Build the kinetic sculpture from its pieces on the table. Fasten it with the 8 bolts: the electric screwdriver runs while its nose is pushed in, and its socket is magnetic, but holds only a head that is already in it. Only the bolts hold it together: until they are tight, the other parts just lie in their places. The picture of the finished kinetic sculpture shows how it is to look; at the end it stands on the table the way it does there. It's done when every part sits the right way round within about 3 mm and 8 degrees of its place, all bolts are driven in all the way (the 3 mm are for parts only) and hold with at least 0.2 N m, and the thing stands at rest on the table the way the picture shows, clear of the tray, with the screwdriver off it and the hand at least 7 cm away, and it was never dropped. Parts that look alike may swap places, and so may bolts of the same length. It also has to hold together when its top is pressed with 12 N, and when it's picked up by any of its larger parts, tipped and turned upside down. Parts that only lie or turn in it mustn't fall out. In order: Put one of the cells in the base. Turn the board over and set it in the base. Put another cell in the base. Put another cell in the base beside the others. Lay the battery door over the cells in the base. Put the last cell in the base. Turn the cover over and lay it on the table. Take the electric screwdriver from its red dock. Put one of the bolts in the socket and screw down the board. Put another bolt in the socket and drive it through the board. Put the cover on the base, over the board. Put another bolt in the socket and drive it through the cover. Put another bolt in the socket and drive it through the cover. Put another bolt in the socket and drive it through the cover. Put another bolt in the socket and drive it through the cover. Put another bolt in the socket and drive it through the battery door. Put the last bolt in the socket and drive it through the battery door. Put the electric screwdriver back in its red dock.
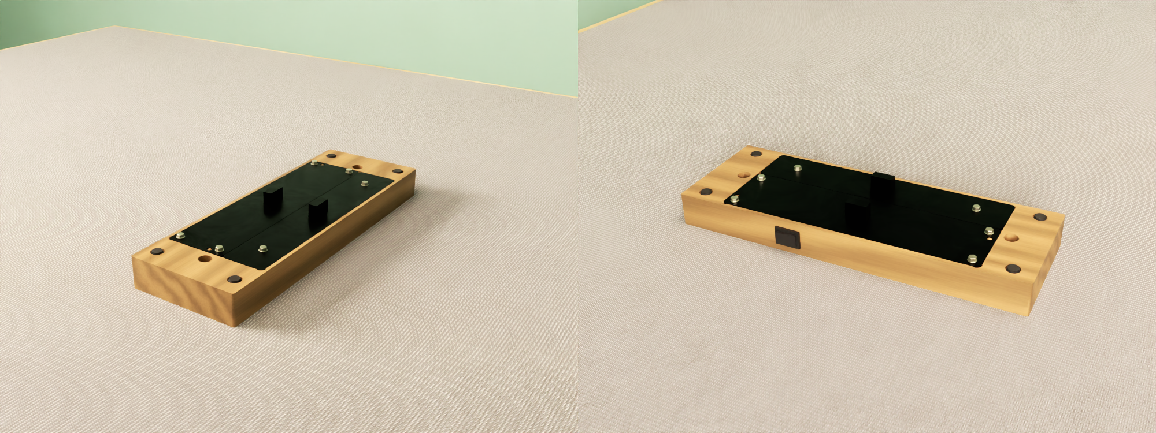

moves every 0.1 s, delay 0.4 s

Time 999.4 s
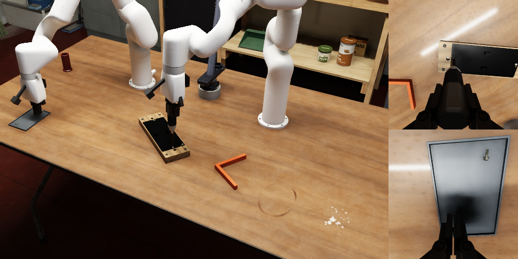C536 R335756635497600496414500550002e406634686 L480717574495600497449500586030e575624622

R500492500 L500490499
R504484499500501500500 L497479500500502500500
R517477495499505498500 L488467503500510500500
R532472489497511494500 L479460508500519500500
R543473484495520490500 L469459511500526502500
R547477484495526486500 L466463512502528505500
R550482483495528483500 L467466513505528511500
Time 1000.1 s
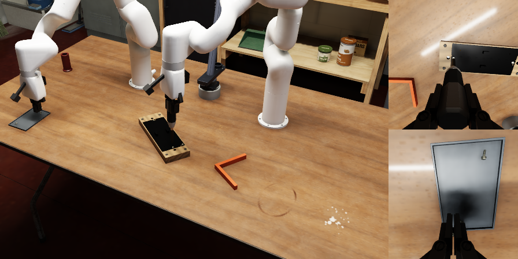C536 R336752635497600495414500552002e408632687 L480711574495600497451500587030e576623622

R549483483495528483500 L470468512508526515500
R549486485497528482500 L472473510509523517500
R549486485498528481500 L470475511508522518500
R549487485499527480500 L469480510506519518500
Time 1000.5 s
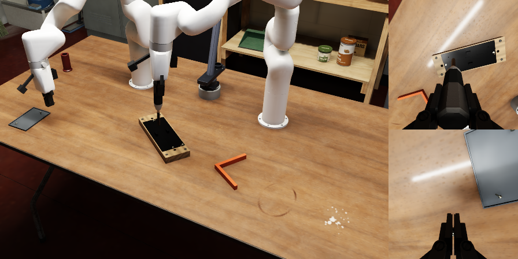C536 R354741628510599487435516575002e418627692 L467695579489599502487496599030e571624622

R550486485500527479500 L471487509505516516500
R548485484502525479500 L479500508503508509500
R550484483503525477500 L488507506501502504500
R551486483504524477500 L495507504
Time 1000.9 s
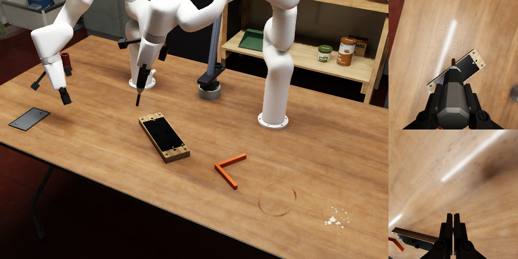C536 R375735621527593475477531592002e426625696 L455684584470593521523486596030e569624621

R552487483505523476500
R552488484506522476500
R547489486506521477500
R546492484505516480500
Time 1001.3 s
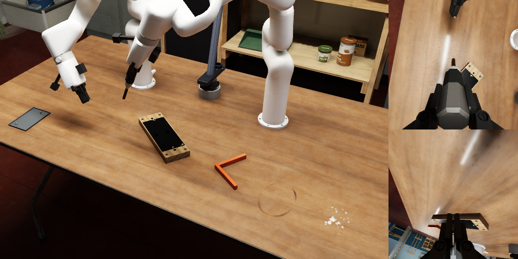C536 R395729615543583464522529593002e433623700 L447684588462589527535486593030e565625621

R538496484504511486500
R529500487
R516502492501502498500
R506502496
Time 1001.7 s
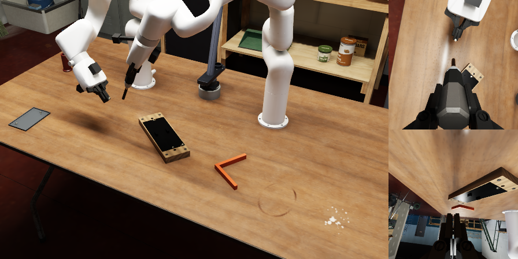C536 R417724608556570455556508582002e438623704 L447684588462588527535486593030e565625621

hold
hold
hold
hold
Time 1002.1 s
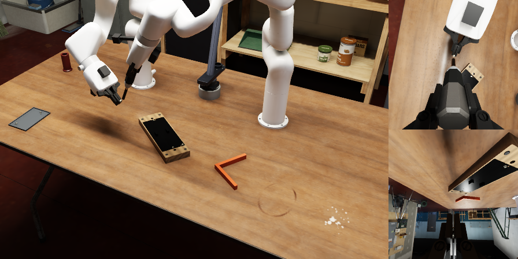C536 R427724603559565453562499578002e439623704 L447684588462588527535486593030e565625621

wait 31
L499500500
L498502502
L496504503
L496504503
R500499500 L497503502
L498501501
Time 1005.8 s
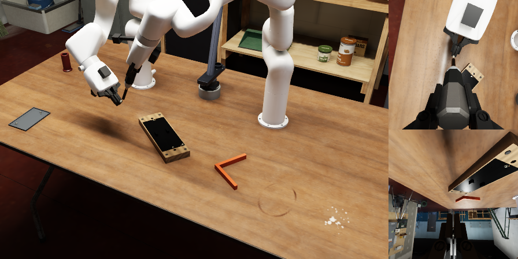C536 R427724603559566453562500578002e439623703 L447684588462588527535486593030e565625621

L499502501
L499502500
L499501500
L498501500
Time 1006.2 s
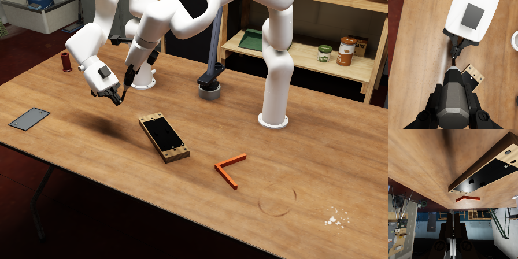C536 R427724603559565453562499578002e439623703 L445686589462588527535486593030e563626621

L499502501501498500500
L499501501503491498500
R501499500 L500501501505485496500
L500500501506483495500
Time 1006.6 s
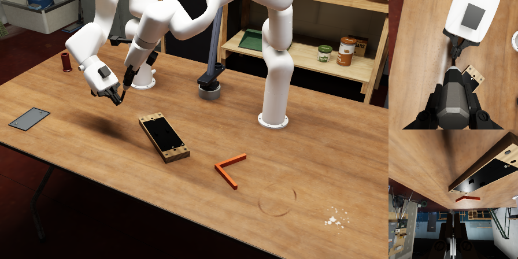C536 R427724603559566453562500578002e439623704 L445687589462588527535486593030e563626621

L500500500506483495500
L500500500506483495500
L500500501506483496500
L500500501506482496500
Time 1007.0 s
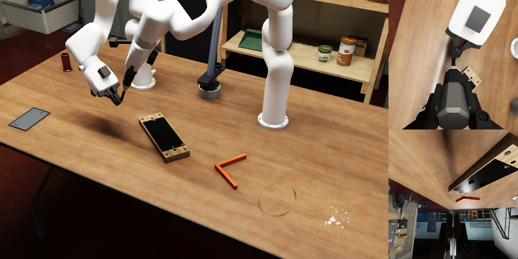C536 R427724603559566453562499578002e439623703 L444687589462589527523481595030e563626621

L500499500506483495500
L499499500506483495500
L500499500506483496500
L500499501506483496500
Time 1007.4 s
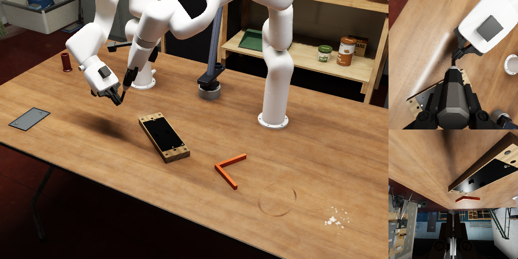C536 R427724603559566453562500578002e439623704 L445687589462589525497471596030e564626621

L499499501506483495500
L499499501506483495500
L499499501506483495500
L499499500507482495500
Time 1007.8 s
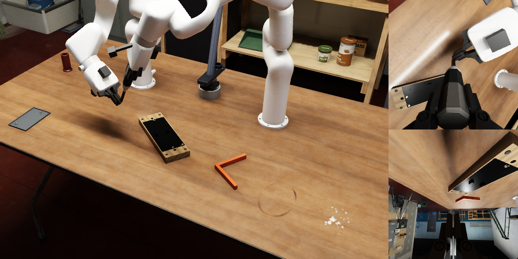C536 R427724603559566453562500578002e439623704 L445687590462589524471464589030e564625622

L499499500505485496500
L500499500503492499500
hold
hold
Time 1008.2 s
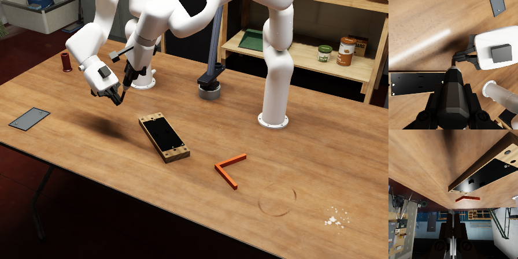C536 R427724603559566453562500578002e439623704 L444687590463590523447460575030e564625622

L500499500
hold
hold
hold
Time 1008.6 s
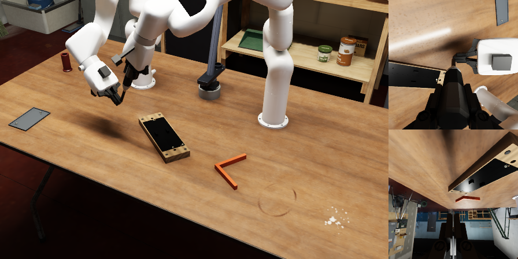C536 R427724603559566453562500578002e439623704 L444687590463590522436458565030e564626622

hold
hold
L500499500500500500500
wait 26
L501498499
hold
hold
hold
L500499500
hold
hold
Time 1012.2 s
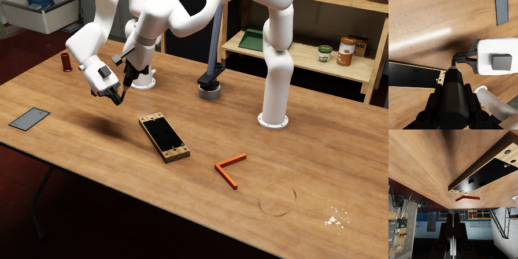C536 R427724603559565453562500578002e439623704 L445687590463590522436458565030e564625622

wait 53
R500501500500500500514 L499499500
R500501500500500500503
R500500500
R497496502 L503494498
R492492505 L506490498
R480493510500501501500 L514493508497505499500
R470497515502502501500 L522503525492511497500
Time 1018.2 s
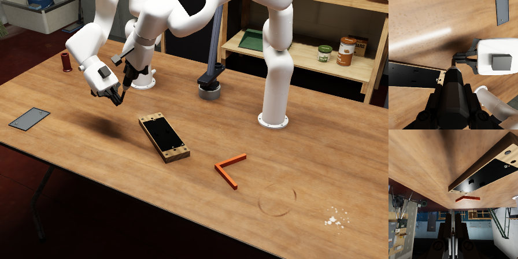C536 R427724603559565453562500578009e439623703 L444687590464590522436458565030e563626622

R459503518506504502500 L525516537488517495500
R453508518509506504500 L523523538486522494500
R448511518510508506500 L524530539486526492500
R449511517510508506500 L525531540486526491500
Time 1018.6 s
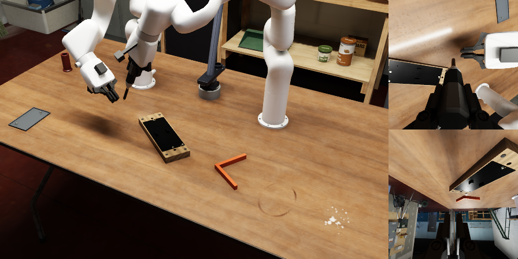C536 R422722606558566453563500578008e440623705 L449685591465591521439461569030e566625622

R448512517511509506500 L526530538487525491500
R450514518511509506500 L524530535489524491500
R449515518510510507500 L518530530492520492500
R452516517509509507500 L511529522496513494500
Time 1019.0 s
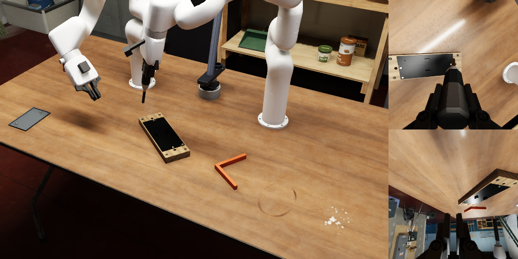C536 R401725614549575456570495571008e437623704 L459695608480597511463482591030e575623624

R450518518509510507500 L506526510498506497500
R451517518508510507500 L501519503
R450518519508510507500 L499509500
R451519519508510508500
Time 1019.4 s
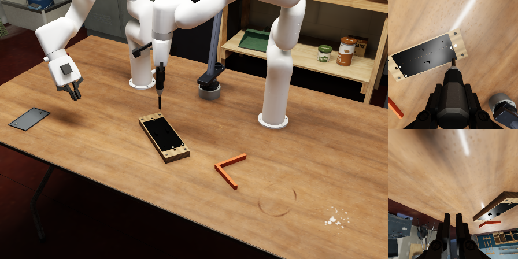C536 R380731622537585462580491559008e431624700 L468708621493600500493500600030e577623626

R452522518507511508500
R452523517507511508500
R458527516506509507500
R465529513504506506500
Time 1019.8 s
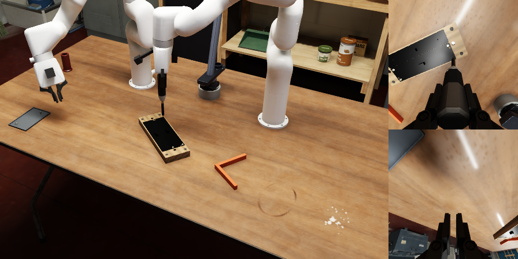C536 R359739630524592469588493546008e422625696 L469716623495600499496501600030e574623627

R478527509502504503500
R491520502
R498511499
R501505499
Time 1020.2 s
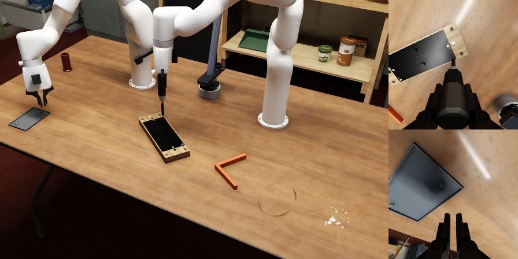C536 R340749637510596475594498533008e412629691 L469715623494600499496501600030e575623627

hold
hold
hold
hold
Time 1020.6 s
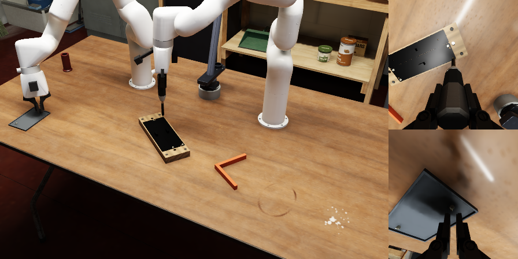C536 R336757639509597476595499531008e406633687 L469715623494600499496501600030e575623627

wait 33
L500500500
L500501501
L500502500
L499502500
hold
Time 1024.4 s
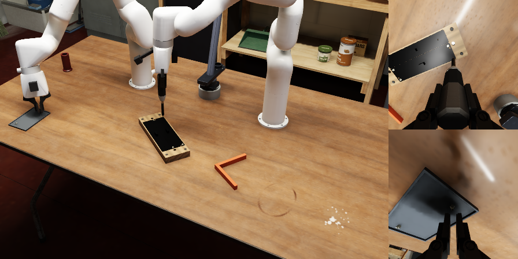C536 R336757639508597476595500531008e406633687 L468715623494600499496501600030e574623627

L500500499
L500500500
L501501500
hold
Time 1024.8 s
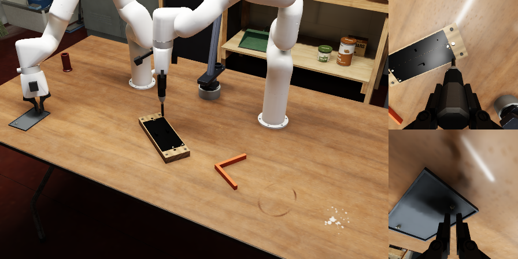C536 R336757639508597476595500531008e406633687 L468717623494600499496501600030e574623627

L500501500
hold
hold
L500499500
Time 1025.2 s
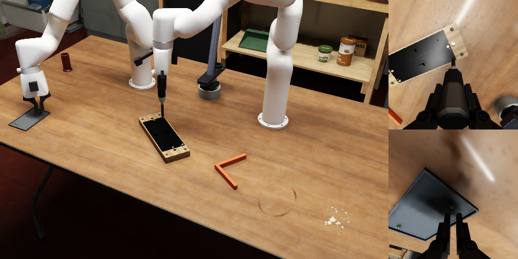C536 R336757639508597476595500531008e406633687 L468717623494600499496501600030e574623627

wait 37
R500503499 L500500500
R500505499 L500501500
R500506499 L501503500
R499504499 L502503501
R500504499 L503504501
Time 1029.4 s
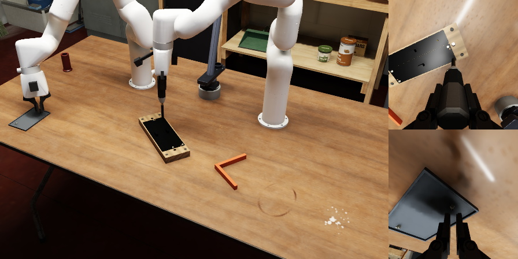C536 R336757639508597476595500531008e406633687 L468717623494600499496501600030e574623627

R500503498 L503506501
R500502499 L503507500
L503507500
R500501501
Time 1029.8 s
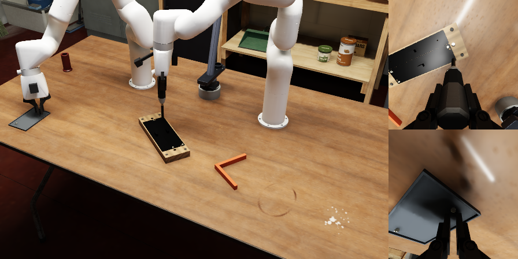C536 R336759638508597476595499531008e405634687 L468718623494600499496501600030e574623627

L502506500
hold
R500501501500500500495
hold
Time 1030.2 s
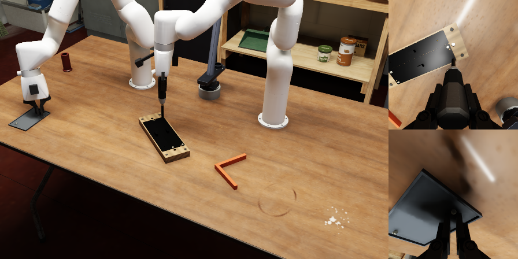C536 R336760638508597476595500531008e404634686 L469719623493600499496501600030e574623627

hold
hold
R501501500500500500494
hold
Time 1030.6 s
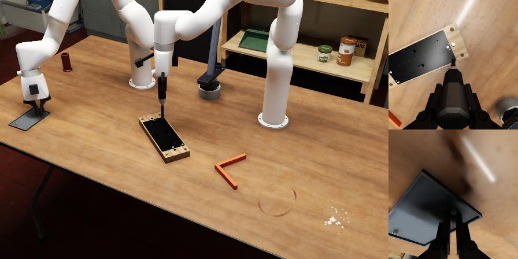C536 R336760638508597475595500531008e404634686 L469719623493600499496501600030e574623627

hold
hold
L503506500
hold
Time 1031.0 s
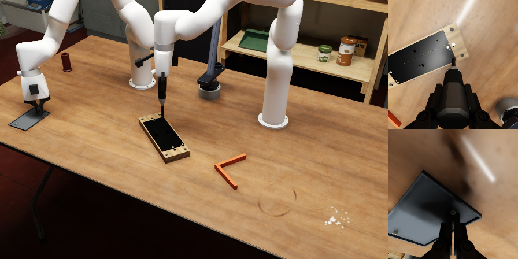C536 R336760638508597475595500531002e404634686 L469719623493600499496501600030e574623627

hold
hold
R500500500
R500498500
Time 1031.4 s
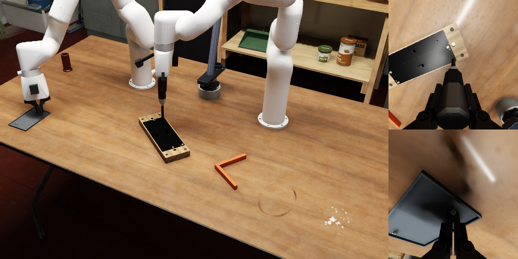C536 R336760638508597475595500531002e404634686 L469719623493600499496501600030e574623627

R500496500
R499493500
R499492500
R500492500
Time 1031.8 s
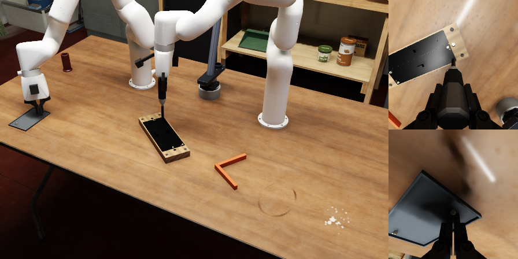C536 R336760638508597476595500531002e404634686 L469719623493600499496501600030e574623627

R500494500
hold
R500499500 L503506500
L502506500
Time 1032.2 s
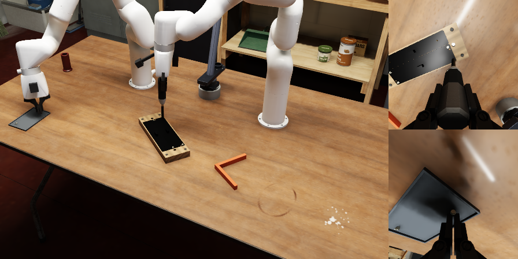C536 R336757638508597475595500531002e405633687 L469719623493600499496501600030e574623627

hold
L502506500
L503506500
L503506500
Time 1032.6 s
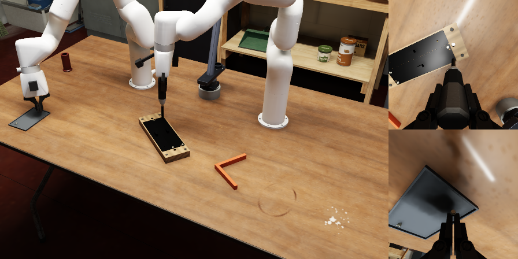C536 R336756638508597476595500531002e406633687 L469719623493600499496501600030e574623627

L503506500
hold
L503507500
hold
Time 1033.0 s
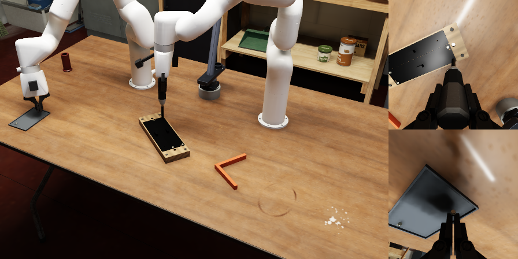C536 R336756638508597475595500531002e406633688 L469719623493600499496501600030e574623627

hold
hold
hold
hold
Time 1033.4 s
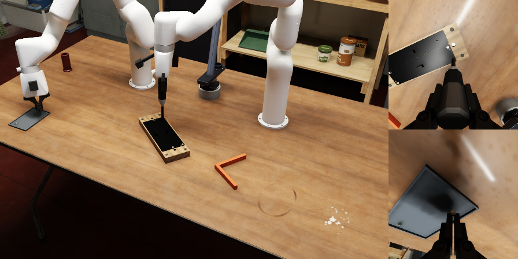C536 R336756638508597475595500531002e406633688 L469720623493600499495501600030e574623627

hold
L503507500
hold
hold
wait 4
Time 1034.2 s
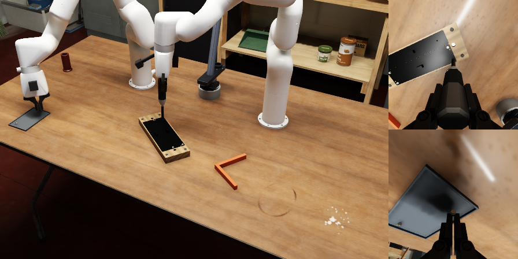C536 R336756638508597475595500531002e406633688 L469720623493600499496501600030e574623627

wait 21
L502504500
L500500500501498498500
L500499500501497498500
L500499500500496499500
L500499501500497500500
L499498500
L498497500
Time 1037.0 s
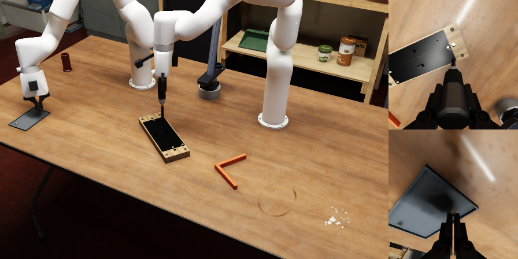C536 R336756638508597475595500531002e406633688 L468719623494600499494500600030e574623627

L498495500
L498494500
L499492500
L500494500
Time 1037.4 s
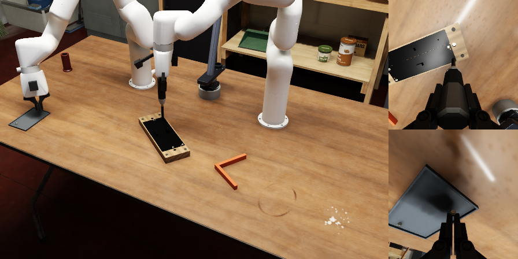C536 R336756638508597475595500531002e406633688 L468719623494600499491500600030e573623627

hold
hold
hold
hold
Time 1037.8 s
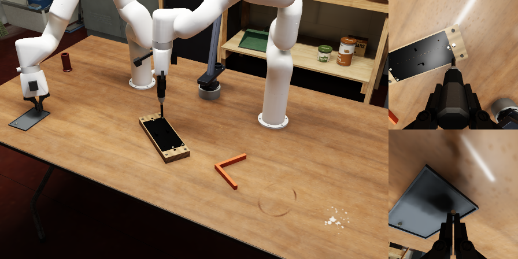C536 R336756638508597475595500531002e406633688 L468717623494600499491500600030e573623627

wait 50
R500498500 L500497500
R501492500 L500491500
R506484497499497501500 L497481498500501501500
R517479492498489501500 L492470490502503503500
R527478489498479502500 L487464480504507505500
R528481489496472504500 L484463471506510508500
R528484491495467505500 L482464466507513511500
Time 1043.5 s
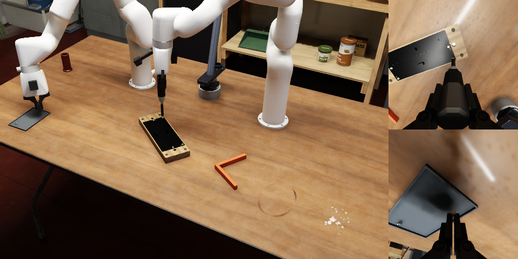C536 R336754638508597475595500531002e407632688 L468716623494600499491500600030e574623627

R527487492494467504500 L483466461508513513500
R527487490493466505500 L482468459507514514500
R527489490493467505500 L480468458506513514500
R527490490493467505500 L478471460505512513500
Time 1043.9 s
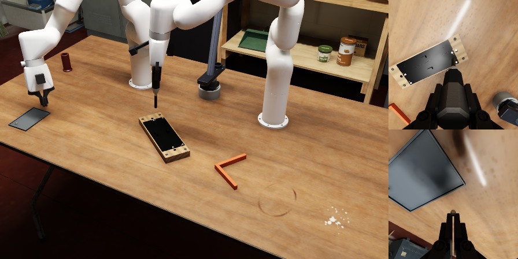C536 R345745634511596474583506555002e415628692 L463702616487599505501495600030e576623626

R526491490492466505500 L477476461504510512500
R525491491491467506500 L480485469503508509500
R526492491490467506500 L486500485
R527492490490467506500 L492507497500501502500
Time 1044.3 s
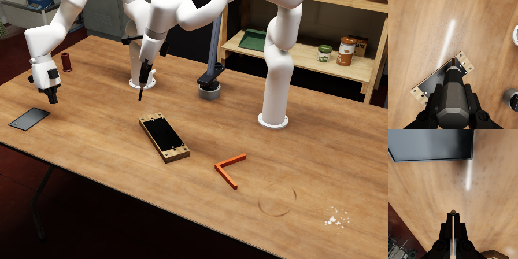C536 R357740630516595472547517587002e421626695 L455688599471594520522487597030e573624623

R526493490490467506500 L496506502
R526492490490468506500
R527492490489468506500
R525491490488469507500
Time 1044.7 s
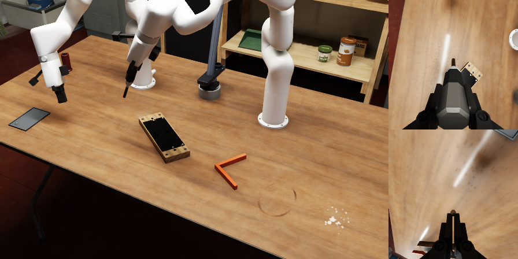C536 R368736626522593470498531595002e427624698 L447682587463589528535486593030e564625621

R525492491488469507500 L500500500
R526492490487469507500
R527491489487469507500
R528492489486469507500
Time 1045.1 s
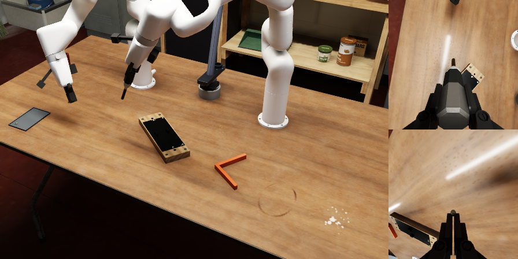C536 R379733621528590468452542577002e431624700 L446684587462589527535486593030e564626621

R526493489486470507500
R527493489485469508500
R528492489485470508500
R529493490484470508500
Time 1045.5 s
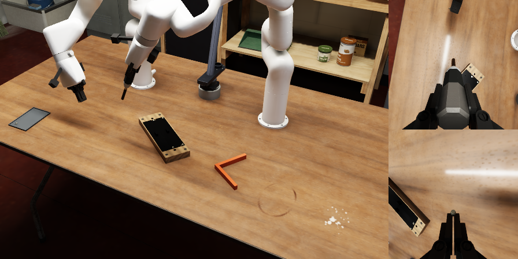C536 R390729617534588466420545538002e435623703 L446684587462589527535486593030e564626621

R528492490484471508500
R527492491484471508500
R526493491483471508500
R527495490483473508500e506500502
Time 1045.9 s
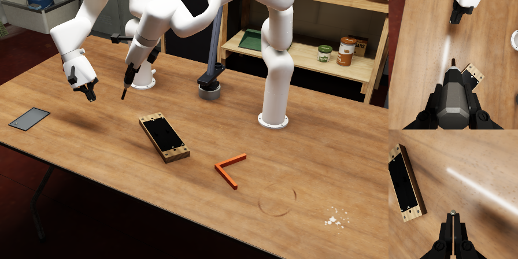C536 R402726612539585464408538489002e438623705 L446684587462589527535486593030e564626621

R531496487484475508500
R531499487488481506500
R525501489493490503500
R516503493
